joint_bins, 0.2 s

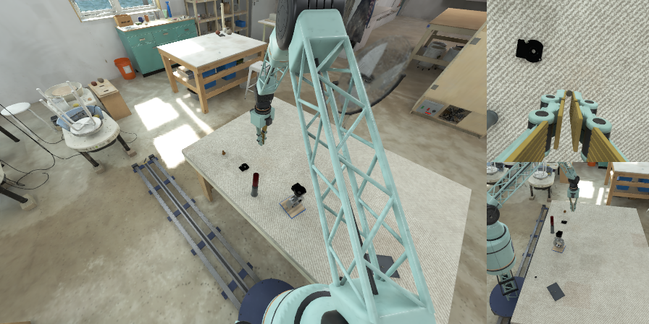R joints -19 58 85 -5 37 -31, 881 281 244, 3 -5 -100, 81 -59 5, 8. Torso joints 349. Base. Head 12 50. Camera 55 226 1014, 63 13 -77, 21 -98 0

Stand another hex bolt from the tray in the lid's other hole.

124 135 123 139 121 120 10 128 128 128 128 128 128
